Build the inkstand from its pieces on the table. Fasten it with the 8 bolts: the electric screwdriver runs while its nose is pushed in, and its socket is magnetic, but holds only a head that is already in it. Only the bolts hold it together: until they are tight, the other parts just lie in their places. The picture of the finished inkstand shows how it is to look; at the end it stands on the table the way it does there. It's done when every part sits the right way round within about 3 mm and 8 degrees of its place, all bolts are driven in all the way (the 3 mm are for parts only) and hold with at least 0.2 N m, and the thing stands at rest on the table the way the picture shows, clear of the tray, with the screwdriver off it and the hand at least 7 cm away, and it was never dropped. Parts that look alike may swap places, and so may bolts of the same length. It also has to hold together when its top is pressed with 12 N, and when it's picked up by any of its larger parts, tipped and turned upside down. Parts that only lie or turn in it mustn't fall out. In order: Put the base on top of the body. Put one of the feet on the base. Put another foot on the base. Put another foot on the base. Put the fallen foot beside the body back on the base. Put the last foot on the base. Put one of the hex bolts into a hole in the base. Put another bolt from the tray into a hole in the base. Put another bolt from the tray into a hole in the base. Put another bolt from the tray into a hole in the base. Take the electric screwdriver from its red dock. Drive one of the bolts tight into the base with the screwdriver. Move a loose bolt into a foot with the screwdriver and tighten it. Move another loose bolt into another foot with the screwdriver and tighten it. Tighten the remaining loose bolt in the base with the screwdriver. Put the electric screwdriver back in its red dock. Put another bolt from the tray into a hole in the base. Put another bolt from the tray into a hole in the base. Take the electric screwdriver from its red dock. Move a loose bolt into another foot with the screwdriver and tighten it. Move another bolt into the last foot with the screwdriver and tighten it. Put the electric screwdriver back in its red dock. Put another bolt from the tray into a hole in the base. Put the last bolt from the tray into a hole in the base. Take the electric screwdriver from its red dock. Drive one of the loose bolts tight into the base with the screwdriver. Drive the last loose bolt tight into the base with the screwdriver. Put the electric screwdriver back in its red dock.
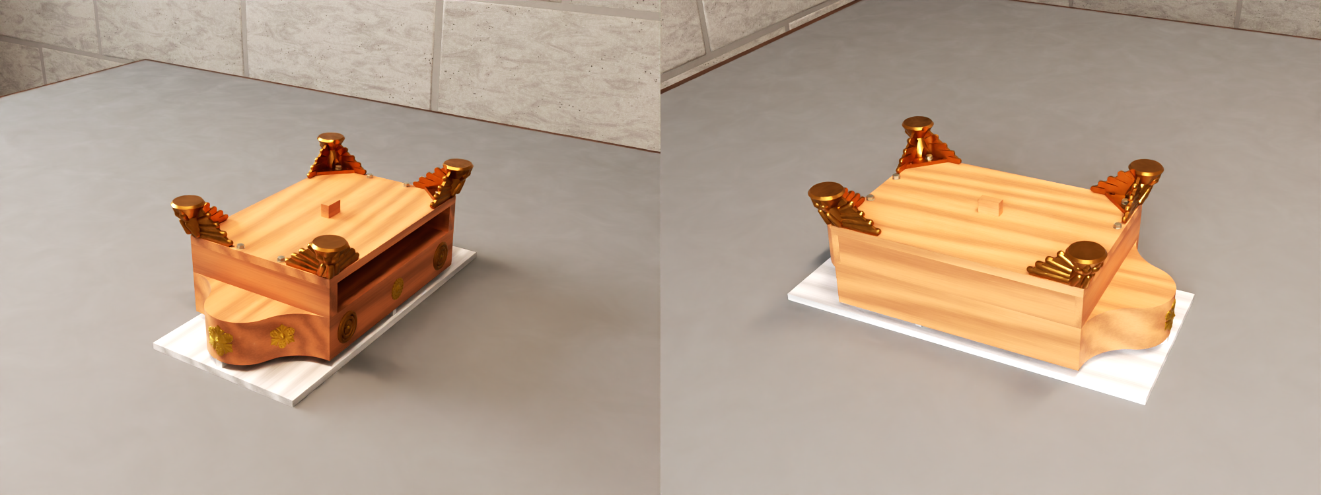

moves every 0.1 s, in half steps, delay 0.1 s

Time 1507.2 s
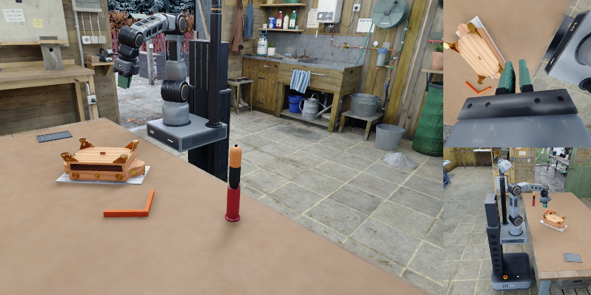C523 R399561555475596508529500596011e442501630

R497494510
hold
hold
hold
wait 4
B498500504
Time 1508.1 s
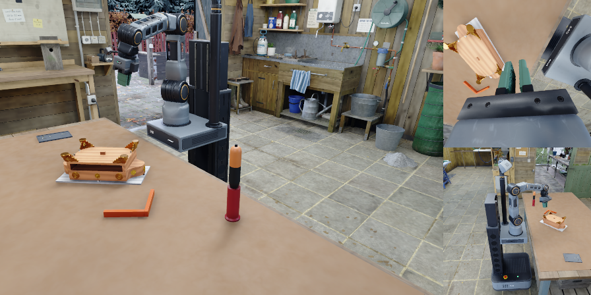C523 R399560556475596508528499596011e443501631

R505500496500498500500 B495500511
R513498494499496502500 B492500520
R521498489499492502500 B489500529
R522500487500492500500 B486500536
R523500488500492500500 B483499543
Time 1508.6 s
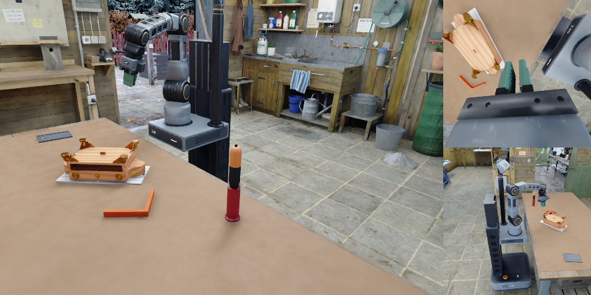C523 R409560554474596505518499598011e446501633

R522500490500494500500 B480499549
R521500492500494500500 B477499556
R520500494500494500500 B475499561
R520500494500494500500 B473498567
R519500495500494500500 B470498572
